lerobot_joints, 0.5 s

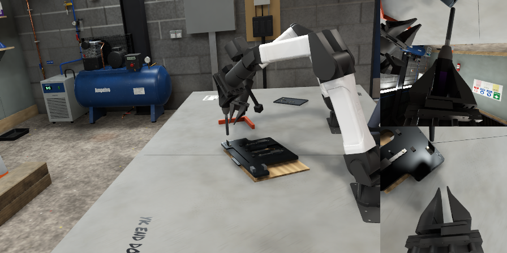R joints 3 19 107 32 61 98, 471 -153 77, 30 51 -81, 95 -6 31, 16. L joints 39 21 80 26 90 1, 478 -36 186, 63 -50 -59, 62 79 -1, 30. Camera 276 1222 540, 25 -91 -32, -97 -23 -10
{"right_j1.pos": 3.5, "right_j2.pos": 18.7, "right_j3.pos": 106.8, "right_j4.pos": 32.5, "right_j5.pos": 60.6, "right_j6.pos": 97.8, "right_grip.pos": 21, "left_j1.pos": 38.8, "left_j2.pos": 20.9, "left_j3.pos": 79.6, "left_j4.pos": 26.0, "left_j5.pos": 90.2, "left_j6.pos": 1.1, "left_grip.pos": 40}

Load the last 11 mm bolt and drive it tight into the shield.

{"right_j1.pos": -9.3, "right_j2.pos": 21.1, "right_j3.pos": 97.1, "right_j4.pos": 42.1, "right_j5.pos": 62.9, "right_j6.pos": 93.9, "right_grip.pos": 18, "left_j1.pos": 38.8, "left_j2.pos": 20.9, "left_j3.pos": 75.4, "left_j4.pos": 31.4, "left_j5.pos": 90.2, "left_j6.pos": 1.1, "left_grip.pos": 26}
